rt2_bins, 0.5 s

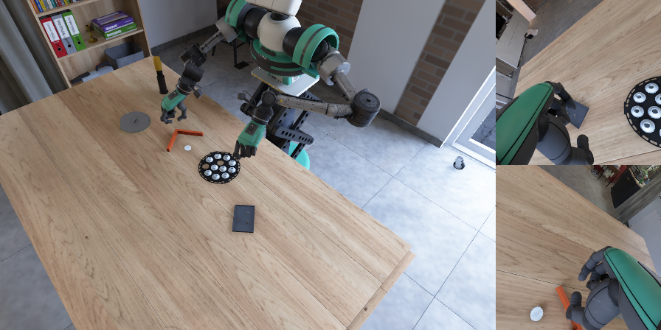R 572 -52 930, 1 0 -100, 96 -29 1, 9, tips 18 30 106, 18 64 108, 7 44 75, -10 40 66, -22 39 59. L 481 270 933, 0 1 -100, -99 -17 0, 27, tips 17 -18 107, 16 -76 107, 6 -44 74, -10 -41 66, -21 -39 60. Base. Camera 1022 848 1774, -46 -48 -75, -73 68 1

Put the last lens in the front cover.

0 113 132 65 127 128 186 199 127 123 128 127 133 128 128 128 128 128 128 128 128 128 128 128 128 128 128 128 128 185 128 128 128 128 128 128 128 128 128 128 128 128 128 128 128 128 128 128
